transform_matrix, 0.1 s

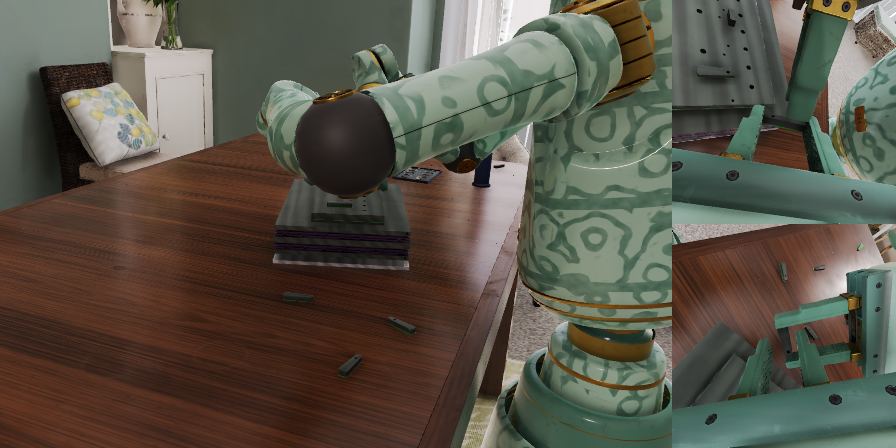R 390 62 163, -26 66 -70, 30 75 60, 26. L 392 85 144, -30 -75 -60, -92 6 38, 42. Base. Camera 97 986 391, 34 -89 -31, -93 -37 4
right matrix: -0.920 0.298 -0.255 0.390 0.057 0.745 0.665 0.062 0.388 0.597 -0.702 0.163; gripper: 0.026
left matrix: 0.250 -0.922 -0.296 0.392 -0.664 0.059 -0.745 0.085 0.704 0.383 -0.598 0.144; gripper: 0.042
base: 0.000 0.000 0.000

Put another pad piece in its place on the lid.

right matrix: -0.922 0.295 -0.252 0.388 0.057 0.746 0.663 0.069 0.384 0.597 -0.705 0.155
left matrix: 0.250 -0.922 -0.296 0.392 -0.664 0.059 -0.745 0.085 0.705 0.383 -0.597 0.144; gripper: 0.032
